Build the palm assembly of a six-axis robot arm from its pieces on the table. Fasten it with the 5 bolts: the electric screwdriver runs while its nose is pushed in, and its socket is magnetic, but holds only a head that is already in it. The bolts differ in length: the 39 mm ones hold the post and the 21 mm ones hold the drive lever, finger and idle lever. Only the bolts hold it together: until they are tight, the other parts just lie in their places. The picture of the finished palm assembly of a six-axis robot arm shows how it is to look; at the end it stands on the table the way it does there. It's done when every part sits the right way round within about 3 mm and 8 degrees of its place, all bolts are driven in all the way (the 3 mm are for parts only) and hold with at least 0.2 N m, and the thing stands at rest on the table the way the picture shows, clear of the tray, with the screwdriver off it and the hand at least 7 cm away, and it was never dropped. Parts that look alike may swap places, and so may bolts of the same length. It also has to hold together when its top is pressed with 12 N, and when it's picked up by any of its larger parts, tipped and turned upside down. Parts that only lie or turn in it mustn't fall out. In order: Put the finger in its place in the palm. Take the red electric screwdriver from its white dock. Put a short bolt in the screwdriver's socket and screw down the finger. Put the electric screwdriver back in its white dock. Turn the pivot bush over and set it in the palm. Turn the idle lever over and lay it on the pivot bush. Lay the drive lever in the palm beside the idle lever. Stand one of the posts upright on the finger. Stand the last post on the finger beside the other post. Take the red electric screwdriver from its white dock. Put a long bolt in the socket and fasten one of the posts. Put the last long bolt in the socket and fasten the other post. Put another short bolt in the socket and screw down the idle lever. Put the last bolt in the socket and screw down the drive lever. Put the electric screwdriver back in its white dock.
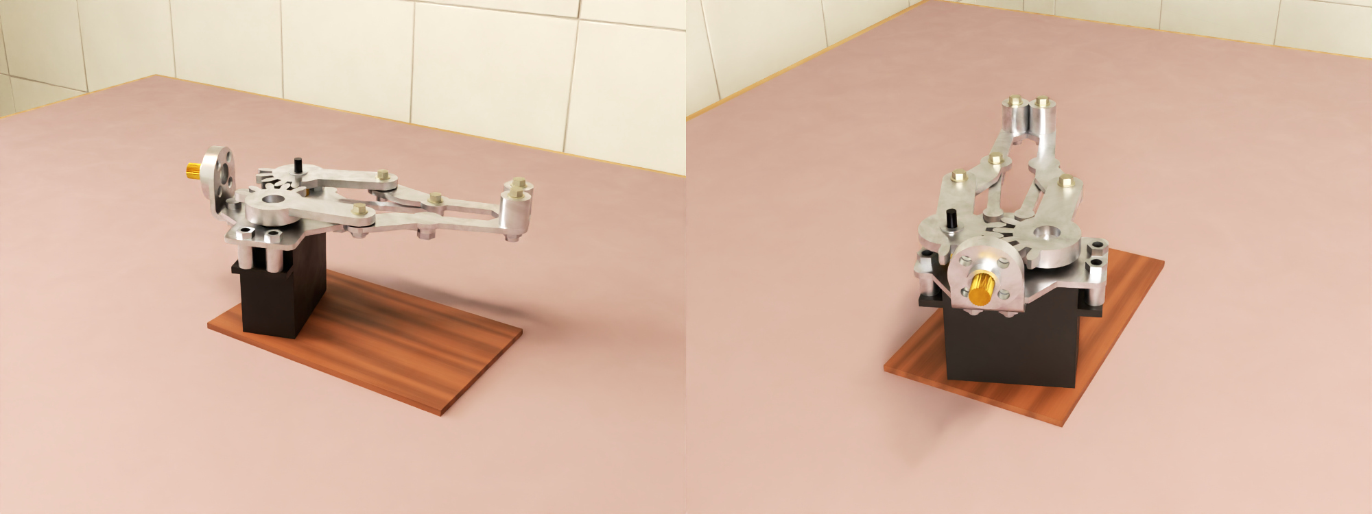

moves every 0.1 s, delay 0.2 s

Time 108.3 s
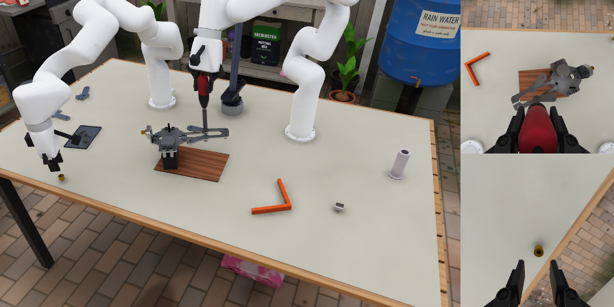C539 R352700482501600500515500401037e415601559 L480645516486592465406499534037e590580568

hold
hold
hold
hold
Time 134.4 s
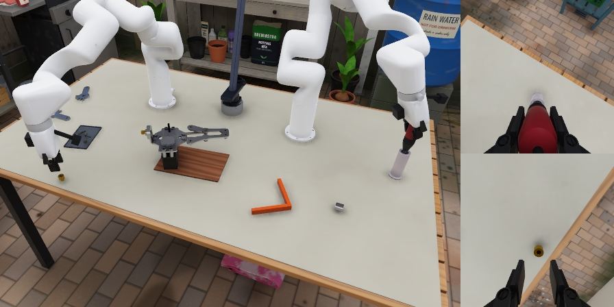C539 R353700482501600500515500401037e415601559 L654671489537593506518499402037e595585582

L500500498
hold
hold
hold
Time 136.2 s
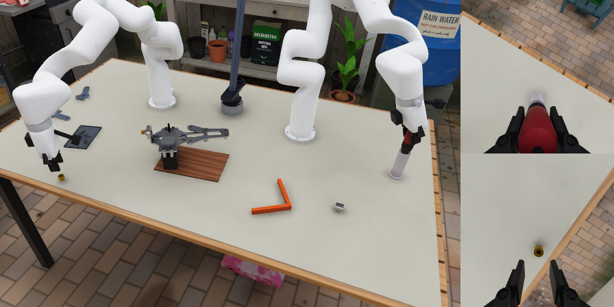C539 R352700482501600500515500401037e415601559 L654674489538592506518500402037e595585580

hold
hold
hold
hold
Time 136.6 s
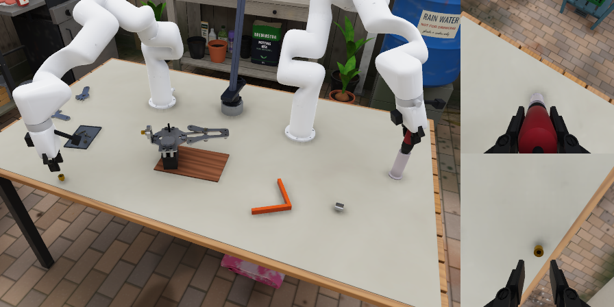C539 R352700482501600500515500401037e415601559 L654674489538592506517499402037e595585580

hold
hold
hold
L500500499500500500525
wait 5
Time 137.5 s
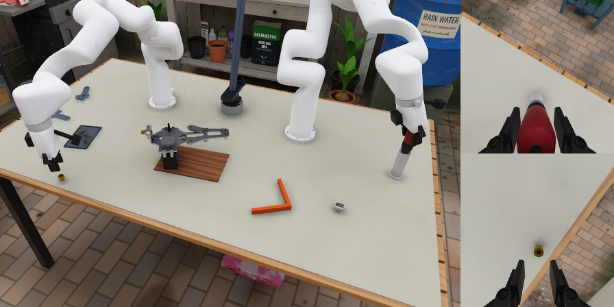C539 R352700482501600500515500401037e415601559 L654674489538592506517499402059e595585580

hold
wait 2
L499500500
hold
L498498500
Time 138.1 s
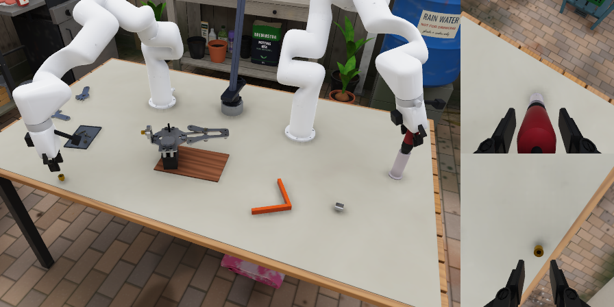C539 R352700482501600500515500401037e415601559 L654674489538592506517499402062e595585580

L497495500
L494485499
L491473497
L488467496
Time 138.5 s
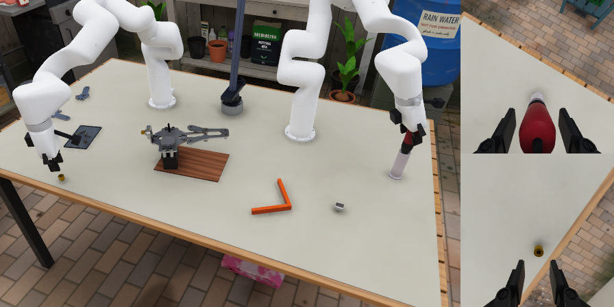C539 R352700482501600500515500401037e415601559 L652671489538592506517499402062e595586582

L486468497
L490476499
L495487500
hold
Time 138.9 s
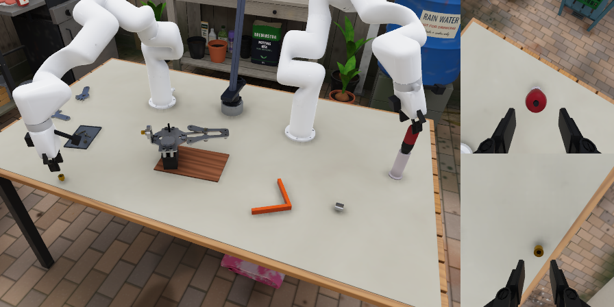C539 R353700482501600500515500401037e415601559 L647659488538592506517499402062e594587586

hold
hold
hold
hold
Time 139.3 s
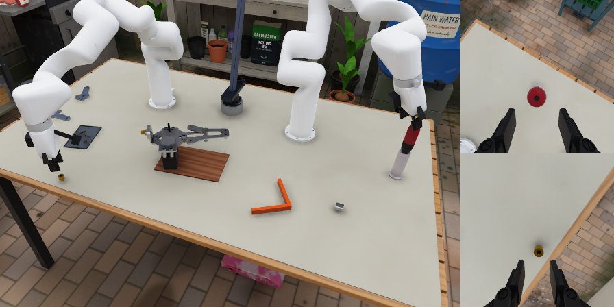C539 R352700482501600500515500401037e415601559 L647657488538592506517499402062e594587586

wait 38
R500501500
R500506500
R501512499
R501520499
R501523498
R501521500
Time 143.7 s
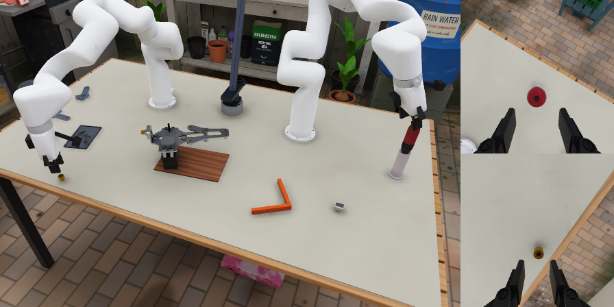C539 R353704482501600500515500401037e414603558 L647657488538592506517499402062e594587586

R500514500
R498506500
R500504500
hold
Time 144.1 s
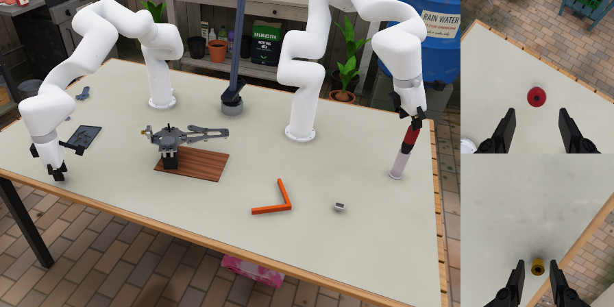C539 R352711482501600500515500401037e413605556 L647657488538592506517499402062e594587586

hold
hold
hold
hold
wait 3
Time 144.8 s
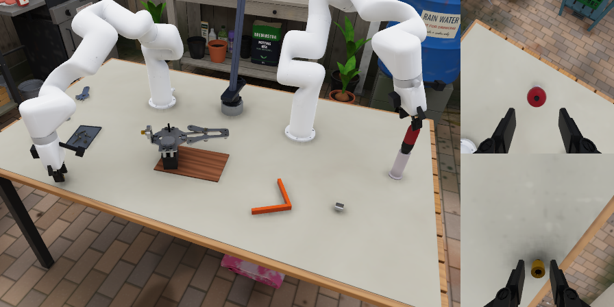C539 R353712481501600500515500401037e413605556 L647657488538592506517499402062e594587586

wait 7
R500500500500500500463
hold
hold
hold
hold
hold
hold
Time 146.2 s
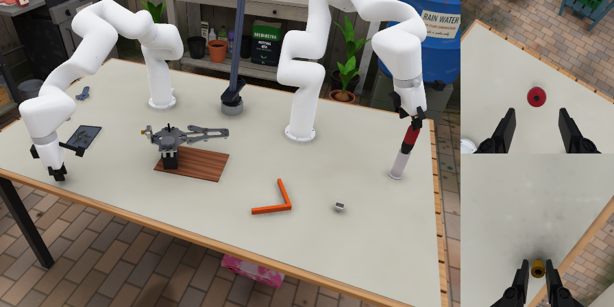C539 R353712481501600500515500401019e413605556 L647657488538592506517499402062e594587586

hold
hold
hold
hold
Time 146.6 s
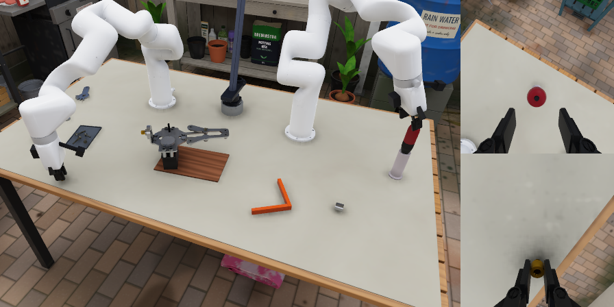C539 R353712481501600500515500401019e413605556 L647657488538592506517499402062e594587586

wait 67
R499496500 L493499501500500502468
R499489499 L480498504501499505500
R500479500 L466497507503499507500
R504471502499501497500 L456498509504498510500
R512466509497502491500e500480518 L450496509505497512500
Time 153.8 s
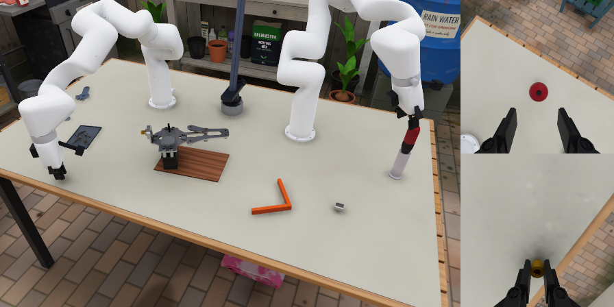C539 R352709481501600500515500401019e414603557 L641657489533594507518501402050e595588588

R521465519495503483500 L448494510506497512500
R529465526493503478500 L446493510505497513500
R532464529492504476500 L446495510505497513500
R533463528492504476500 L448497509506497513500
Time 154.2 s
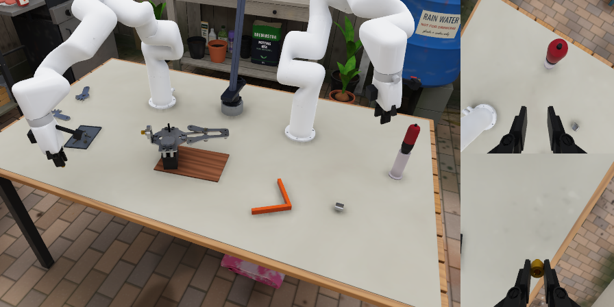C539 R360694487518598494511492401019e412593569 L619655493518597515521511403030e596590590

R534463528493503475500 L447497509506498513500e507500496
R533462528493503474500 L446496508505497514500
R532465526493503474500 L446495506505497514500
R533467526494503474500 L446494505506497513500
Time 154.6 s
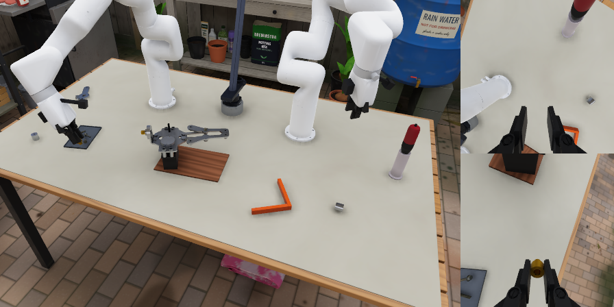C539 R374678499549585481500478402019e410584585 L596653497499598522521522405030e598590589

R533465527494502475500 L446495506506497513500
R533464529494502475500 L447495507505497514500
R530463531494502474500 L446495509505497514500
R529463531494502473500 L445494510505497514500
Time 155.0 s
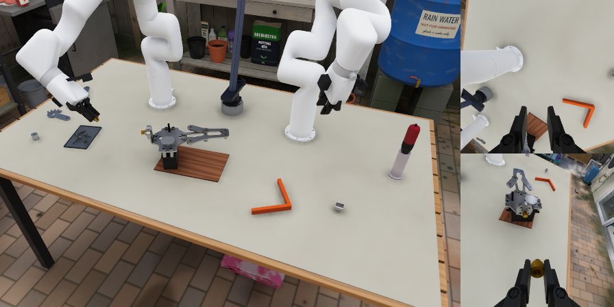C539 R388663511575560471486471405019e411580597 L573651500480594529520533408030e599589586

R529463527494501474500 L447494509505497514500
R530462526494500475500 L447494509505497513500
R529462527495500475500 L447494508506497513500
R524468523496501478500 L447493508505497514500
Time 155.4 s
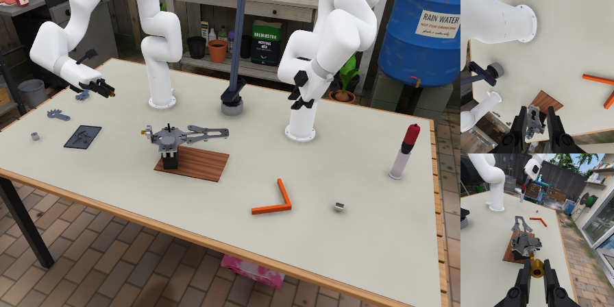C539 R401647523590526465473471408019e412578607 L550649504461586534517543411030e601589584

R515481513497500487500 L448493509505496513500
R509491507498500493500 L446494510505496513500
L446497511505497514500
L446497509505497514500
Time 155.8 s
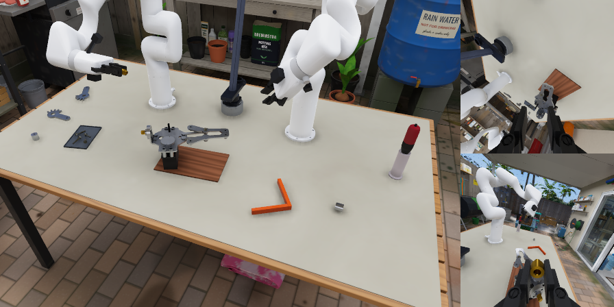C539 R409635531593501464465474410019e414577614 L527646507446575538512552416030e602587580

R500500500 L447497508505497513500
L448496507505496513500
L446495507505496513500
L448495507504496513500
